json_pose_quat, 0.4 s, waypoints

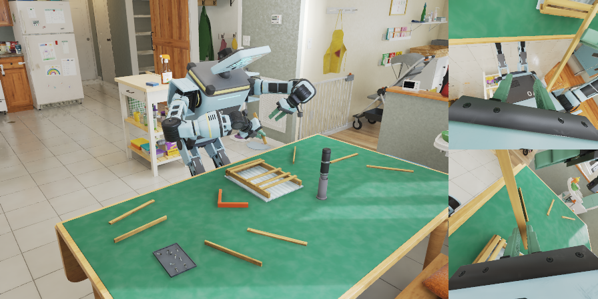R 496 -53 191, 1 83 -56, 62 43 65, 15. L 445 90 247, -62 -31 -72, -1 -91 41, 45. Base. Camera 1703 -1288 804, -72 59 -37, 63 77 0
{"right": {"position": [0.496, -0.053, 0.191], "rotation": [0.151, -0.292, -0.832, -0.446], "gripper": 0.015}, "left": {"position": [0.445, 0.090, 0.247], "rotation": [0.195, 0.924, -0.073, -0.319], "gripper": 0.045}, "base": [0.000, 0.000, 0.000]}

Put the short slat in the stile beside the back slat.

{"right": {"position": [0.562, -0.115, 0.165], "rotation": [0.134, -0.484, -0.831, -0.239], "gripper": 0.000}, "left": {"position": [0.444, 0.178, 0.221], "rotation": [0.189, 0.964, -0.051, -0.181], "gripper": 0.052}}
